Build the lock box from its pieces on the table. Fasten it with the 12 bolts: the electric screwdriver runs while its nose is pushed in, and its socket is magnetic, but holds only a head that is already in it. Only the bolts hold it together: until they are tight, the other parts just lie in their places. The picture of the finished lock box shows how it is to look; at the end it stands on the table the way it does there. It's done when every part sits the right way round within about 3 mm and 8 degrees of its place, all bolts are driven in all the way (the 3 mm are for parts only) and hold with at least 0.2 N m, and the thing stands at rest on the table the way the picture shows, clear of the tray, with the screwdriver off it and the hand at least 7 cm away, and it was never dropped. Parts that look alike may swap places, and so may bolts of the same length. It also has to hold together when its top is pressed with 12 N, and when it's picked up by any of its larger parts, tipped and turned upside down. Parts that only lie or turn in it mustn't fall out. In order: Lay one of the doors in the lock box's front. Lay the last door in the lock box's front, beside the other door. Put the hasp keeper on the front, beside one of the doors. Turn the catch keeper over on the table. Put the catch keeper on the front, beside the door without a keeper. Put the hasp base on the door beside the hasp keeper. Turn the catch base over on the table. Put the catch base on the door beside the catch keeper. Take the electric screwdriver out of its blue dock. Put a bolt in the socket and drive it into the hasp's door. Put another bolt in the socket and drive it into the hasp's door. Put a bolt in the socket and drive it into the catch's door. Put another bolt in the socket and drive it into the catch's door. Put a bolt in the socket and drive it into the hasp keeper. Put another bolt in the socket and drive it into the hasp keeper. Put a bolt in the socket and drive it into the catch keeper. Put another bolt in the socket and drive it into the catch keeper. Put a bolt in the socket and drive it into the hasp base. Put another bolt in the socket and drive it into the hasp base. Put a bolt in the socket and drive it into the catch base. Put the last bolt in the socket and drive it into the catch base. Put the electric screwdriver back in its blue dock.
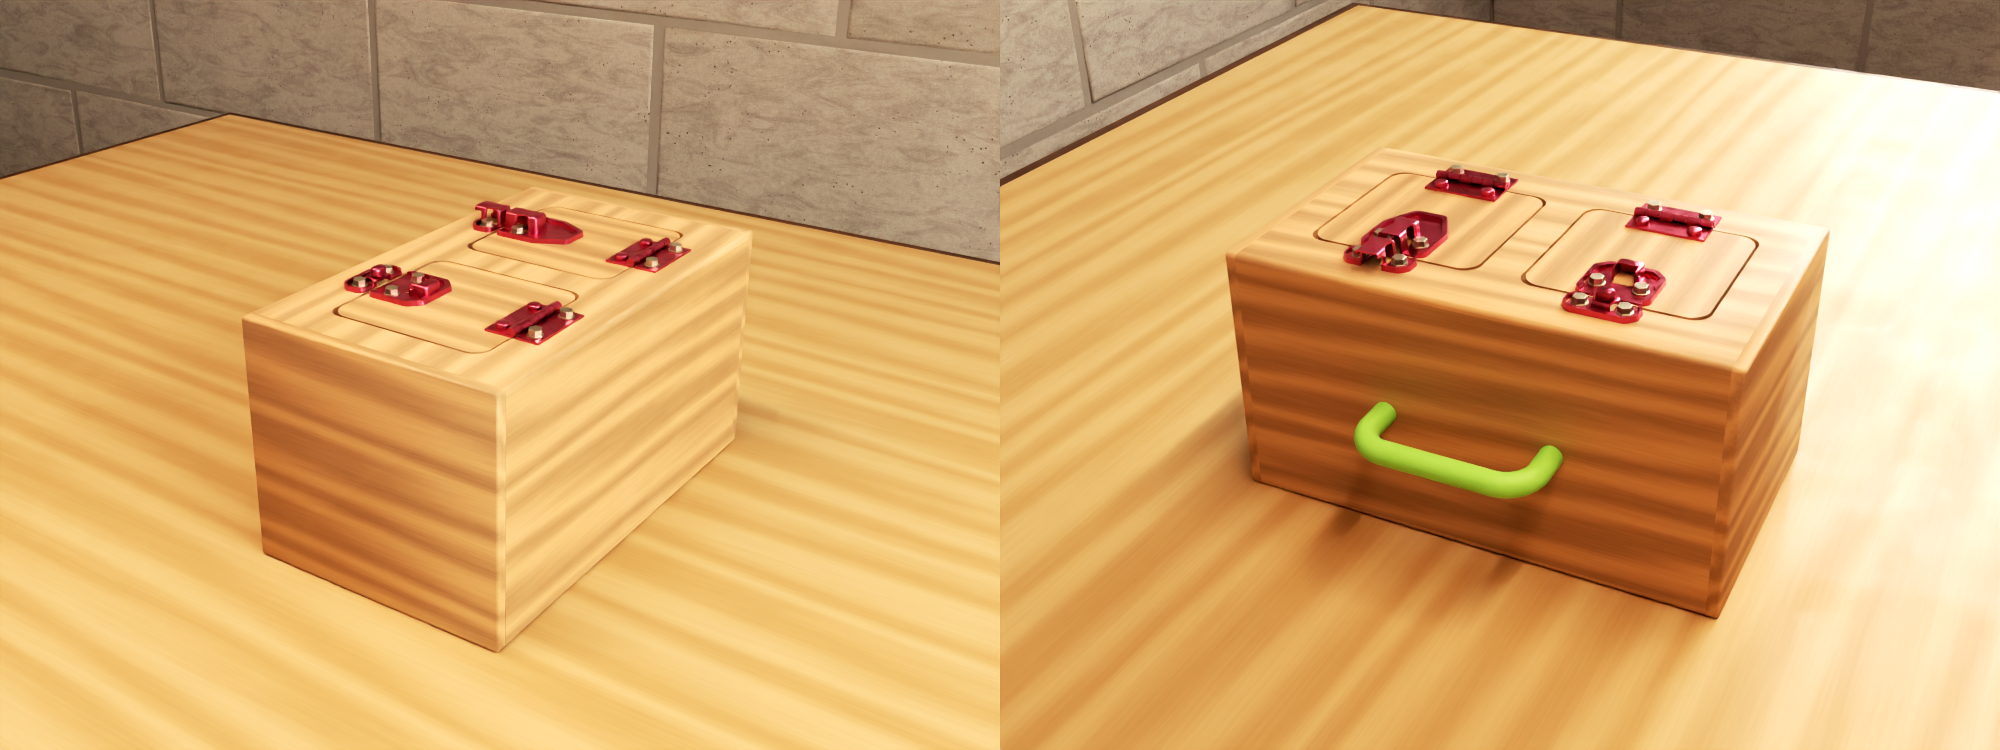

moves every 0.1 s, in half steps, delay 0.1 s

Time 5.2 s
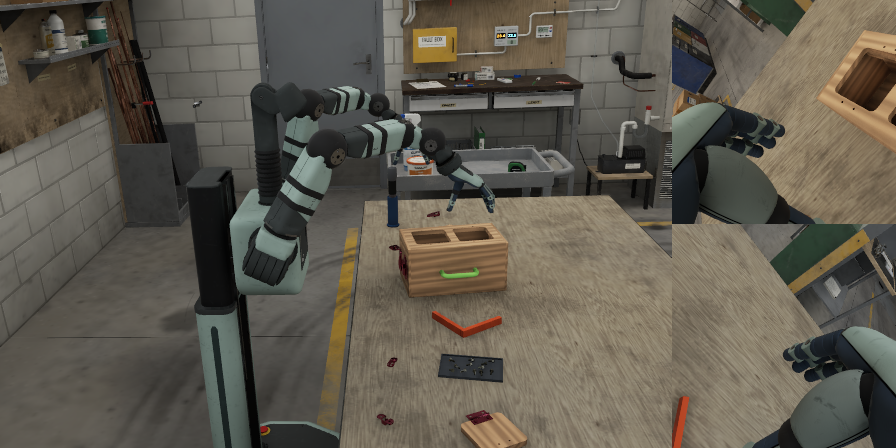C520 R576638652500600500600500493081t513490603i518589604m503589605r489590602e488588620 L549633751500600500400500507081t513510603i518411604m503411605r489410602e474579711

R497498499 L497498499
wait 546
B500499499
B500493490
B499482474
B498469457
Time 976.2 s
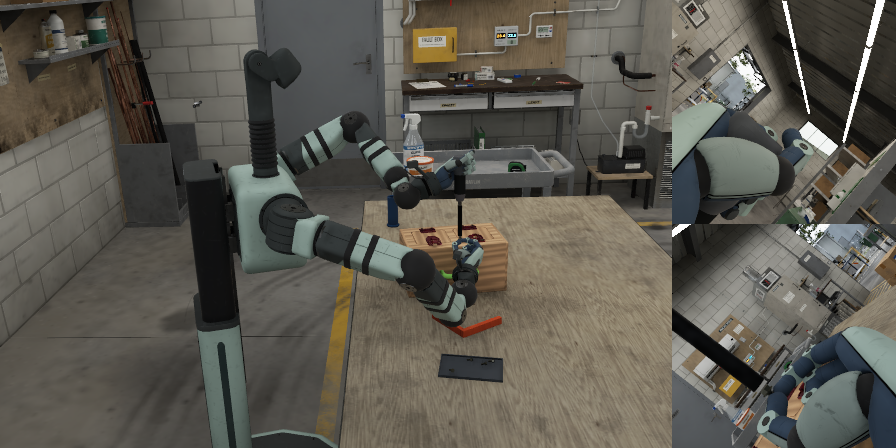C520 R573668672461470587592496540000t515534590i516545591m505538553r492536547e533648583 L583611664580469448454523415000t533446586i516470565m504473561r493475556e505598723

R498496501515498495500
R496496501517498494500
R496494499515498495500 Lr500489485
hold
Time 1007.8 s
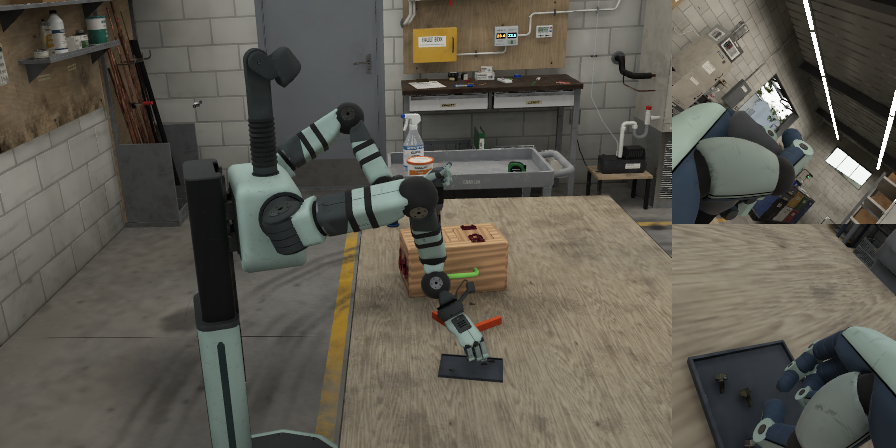C520 R573713598527596510534500406003t515528590i515551591m505536562r492534556e536610595 L574627696587469462469524408000t533446586i517470564m504472561r493474556e501592728

hold
hold
hold
hold
hold
hold
Li500493478
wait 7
Lm501489484
Li501493478
hold
hold
hold
Lr501489486
hold
L496500501500498500500
hold
L498502501
L498502501499500503500
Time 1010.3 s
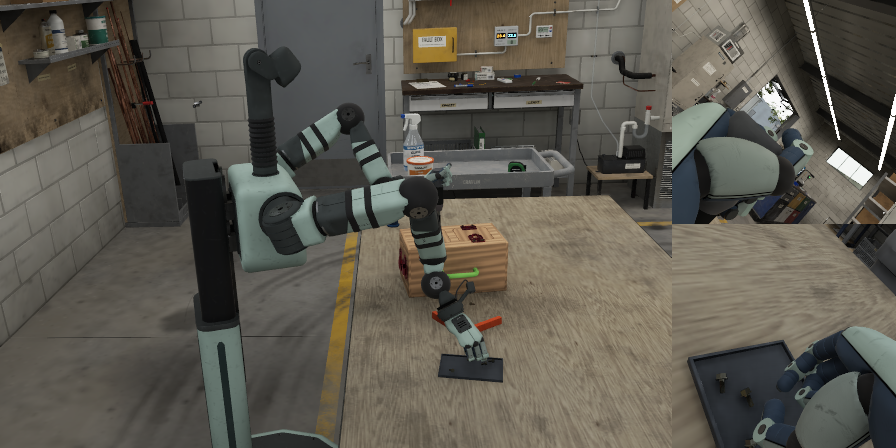C520 R573714598527596510534500406003t515528590i515551591m505536562r492534556e536610595 L574628696588469463470524408000t533446586i517470564m505472561r492474556e502593727

L498504501
L498508501
L499510498500500500500
L500510500
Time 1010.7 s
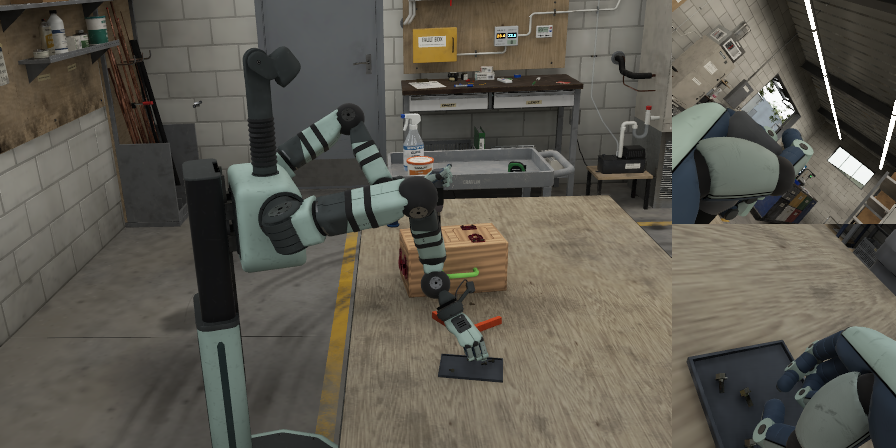C520 R573713598527596510534500406003t515528590i515551591m505536562r492534556e536610595 L574629696588470463469524408000t533446586i517470564m505472561r493474556e502593728

hold
L498508501
hold
hold
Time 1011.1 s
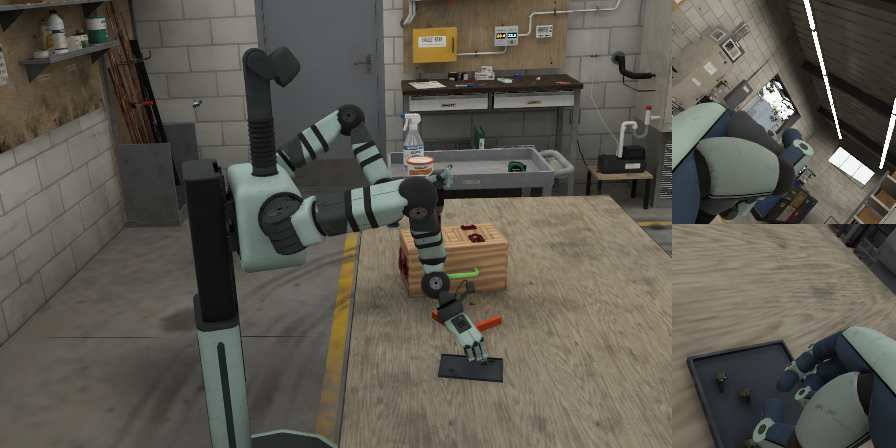C520 R573713598527596510534500406003t515528590i515551591m505536562r492534556e536610595 L575629696588470463469524408000t533446586i517470564m505472561r493474556e502594728

Lm500489484
hold
hold
L496508501
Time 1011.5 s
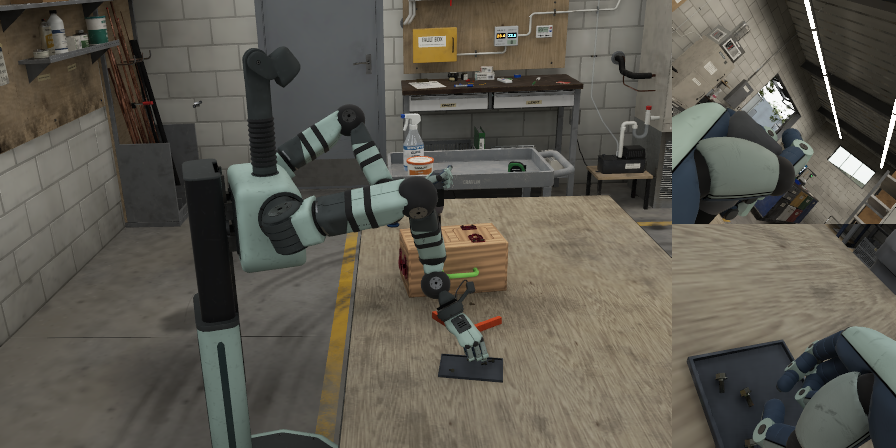C520 R573714598527596510534500406003t515528590i515551591m505536562r492534556e536610595 L575629696588470463469524408000t533446586i517470564m505472561r492474556e502594728

hold
hold
L498508501
hold
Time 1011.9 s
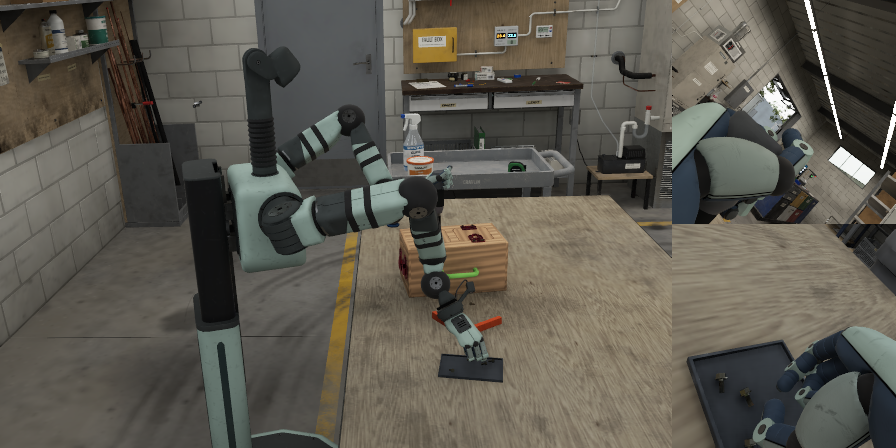C520 R573713598527596510534500406003t515528590i515551591m505536562r492534556e536610595 L575630696588470463470524408000t533446586i517470564m505472561r493474556e502594728

hold
hold
hold
L498510501
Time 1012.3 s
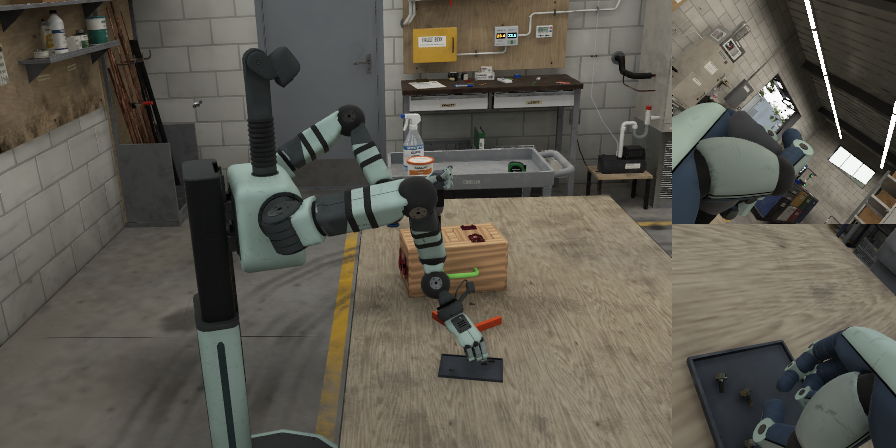C520 R573713598527596510534500406003t515528590i515551591m505536562r492534556e536610595 L575630696588470463469524408000t533446586i517470564m505472561r493474556e502594728

hold
hold
L499498503
hold
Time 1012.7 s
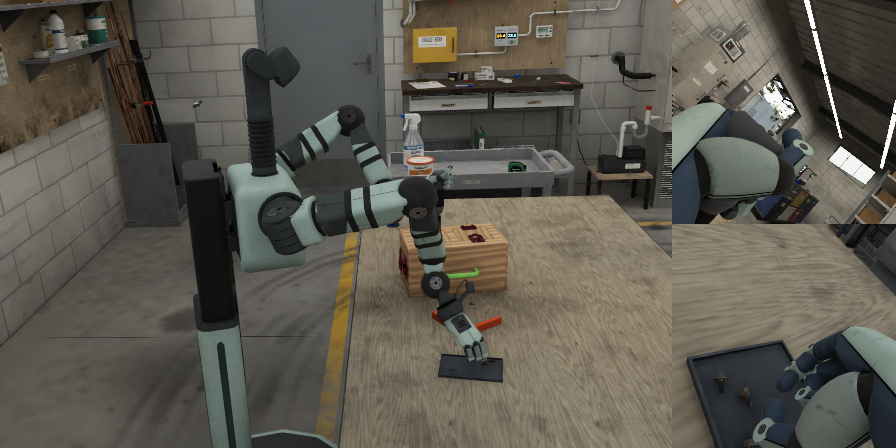C520 R573713598527596510534500406003t515528590i515551591m505536562r492534556e536610595 L575630696588471463469524408000t533446586i517470564m505472561r493474556e502594728

L496502501
Lm500489483
hold
Lt496490494
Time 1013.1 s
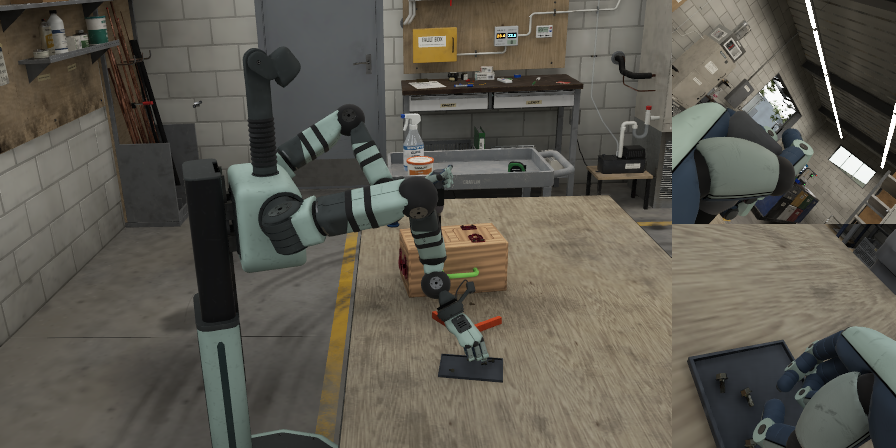C520 R573713598527596510534500406003t515528590i515551591m505536562r492534556e536610595 L575629696588470463470524408000t533446586i517470564m504472561r493474556e502594728

hold
L498504501500500500500
hold
hold
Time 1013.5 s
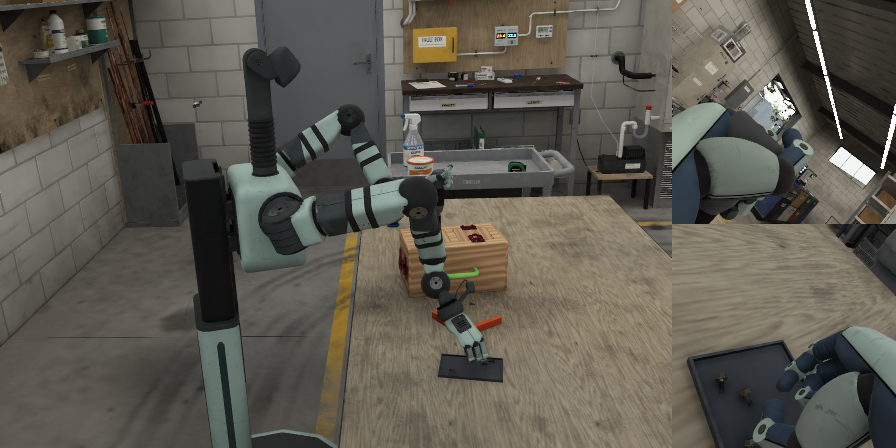C520 R573713598527596510534500406003t515528590i515551591m505536562r492534556e536610595 L575629696588470463470524408000t533446586i517470564m504472561r493474556e502594728

hold
hold
Li500493478
hold
Lm501489483
hold
Lr500489485
hold
hold
hold
hold
hold
hold
Lr501489486
Li501493478
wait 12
Lr502489486
hold
hold
Lm500489483
R499500503500506500500 L496502499t495490494
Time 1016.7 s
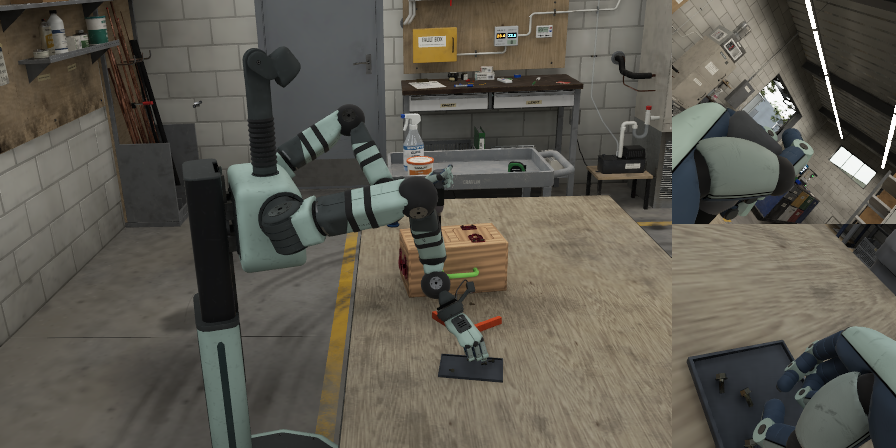C520 R573713598527596510534500406003t515528590i515551591m505536562r492534556e536610595 L575629696588471463470524408000t533446586i517470564m505472561r493474556e502594728

R501500502500514500500 L494502500499502498500
R503504503500526500500 L494500500
R506508506500538500500 L494496500
R508512506500544500500 L494488502
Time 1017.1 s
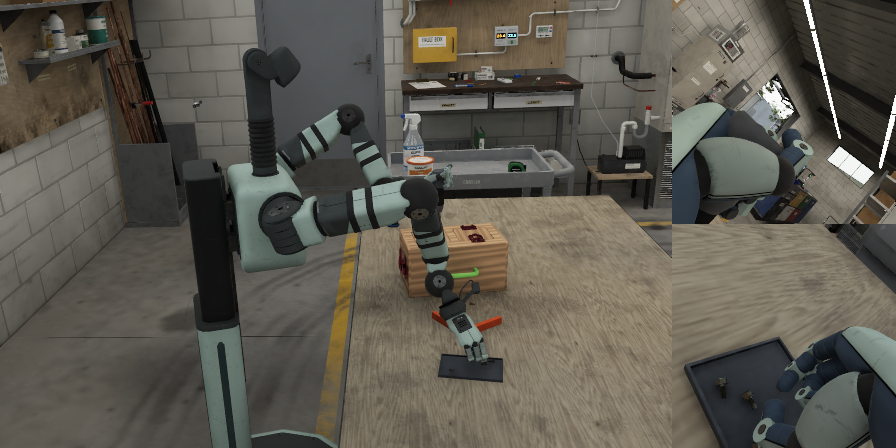C520 R574715598529596505516500401003t515528590i515551591m505536562r492534556e537613599 L574629696588470463469524408000t533446586i517470564m504472561r493474556e502593728

R508514506500542500500 L494480502
R505516503499532498500 L494470500
R501516502499520498500 L492470501
R500514500500510500500 L494474502t496490494i500493478
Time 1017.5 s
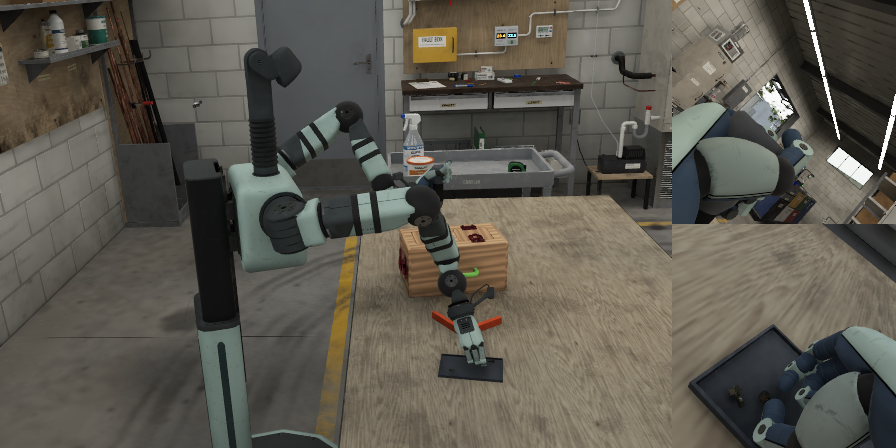C520 R576718598529596498494500400003t515528590i515551591m505536562r492534556e538618604 L574625696588469463469524408000t533446586i517470564m504472561r493474556e500591729

R499512503 L498480501r501489486
L498488501
R498504501 L498494501
Lm500489484
